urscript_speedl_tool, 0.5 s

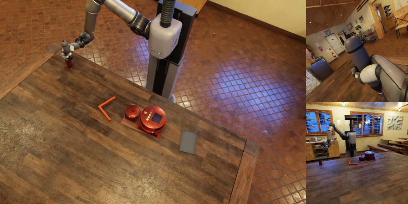R -433 911 836, -5 22 -98, -100 3 5, 0, tips 13 41 101, 18 46 104, 3 48 104, -11 44 101. Base. Camera 1168, 9 85 52, 100 -10 0

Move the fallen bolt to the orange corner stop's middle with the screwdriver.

speedl(in_tool([-0.014, -0.132, 0.174, 0.13, 0.02, -0.05]), a=5)
rq_move(255)
set_thumb([0.000, 0.000, 0.000])
set_index([0.000, 0.000, 0.000])
set_middle([0.000, 0.000, 0.000])
set_ring([0.000, 0.000, 0.000])
set_base([0.000, 0.000, 0.000])
